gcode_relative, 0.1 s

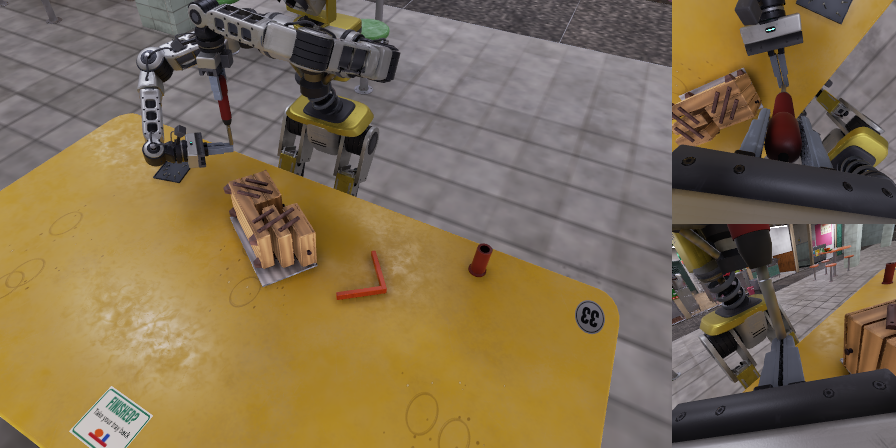R 322 -132 160, -70 70 -13, 70 71 0, 2. L 314 -128 345, 1 0 -100, -94 -34 -1, 34. Base. Camera 1148 668 1008, -60 -32 -73, -47 88 0

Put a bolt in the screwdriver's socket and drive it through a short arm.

T1 G91 G1 X0.0 Y0.0 Z0.0 A0.0 B0.0 C0.0 S0.0
T2 G91 G1 X0.2 Y0.3 Z2.1 A0.0 B0.0 C0.0 S0.3
